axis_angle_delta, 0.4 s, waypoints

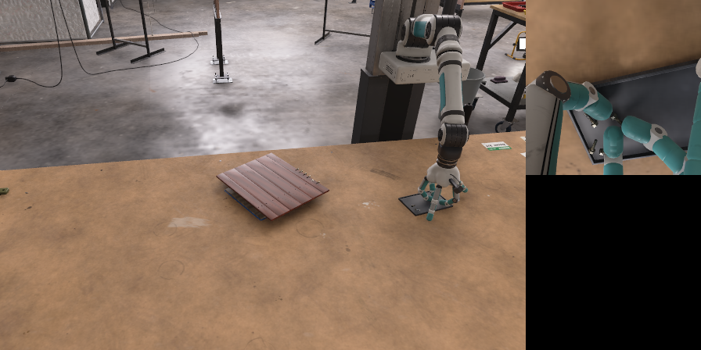R 729 -165 8, 3 2 -100, -84 -54 -3, 16, tips 0 -16 133, 111 -36 131, 9 13 132, -9 13 132, -113 -37 129. Base. Camera 1743 -894 864, -82 11 -56, 14 99 0

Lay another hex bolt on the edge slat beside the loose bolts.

position: 0.0 0.0 -0.8; rotation: -0.20 -0.98 -0.09 0.1; thumb: 0.0 0.0 0.0; index: 0.2 -0.1 -0.2; middle: 0.0 0.0 0.0; ring: 0.0 0.0 0.0; little: -0.1 0.1 0.0
